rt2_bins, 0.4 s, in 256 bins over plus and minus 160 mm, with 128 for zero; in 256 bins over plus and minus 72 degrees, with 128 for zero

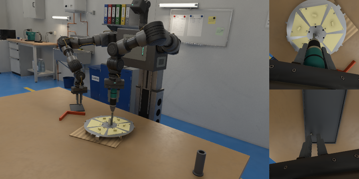R 361 -317 793, 0 0 -100, 95 -30 0, 14. L 485 147 957, 1 0 -100, 70 -71 1, 36. Base. Camera 1362 953 1353, -77 -58 -26, -61 79 7

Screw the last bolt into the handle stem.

0 127 127 129 128 128 155 239 128 128 128 128 128 128 255 128 128 128
